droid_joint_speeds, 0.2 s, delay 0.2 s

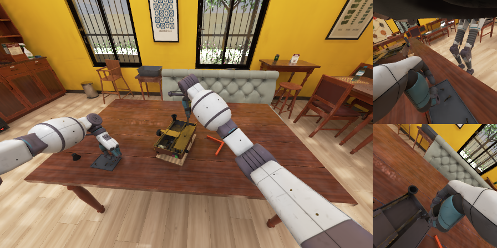R joints 84 8 -40 76 18 -93 32, 911 -11 210, -6 -10 -99, 100 0 -6, 22, tips 21 31 152, 33 75 154, 8 73 153. L joints 93 52 -84 59 123 -94 -100, 674 443 30, -27 0 -96, 29 95 -8, 2, tips 24 -42 133, 27 -74 136, 9 -55 92. Torso joints 452. Base. Head 0 38. Camera 215 0 661, 79 0 -62, 0 -100 0

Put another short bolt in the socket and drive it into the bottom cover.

[0.02, 0.00, 0.01, 0.01, 0.01, -0.03, -0.01, 0.94, 0.000, 0.000, 0.000, 0.000, 0.000, 0.000, 0.000, 0.000, 0.000, 0.00, 0.00, 0.00, 0.01, 0.00, 0.00, 0.00, 0.99, 0.000, 0.000, 0.000, 0.000, 0.000, 0.000, 0.000, 0.000, 0.000, 0.000, 0.000, 0.000, 0.00, 0.00, 0.00]
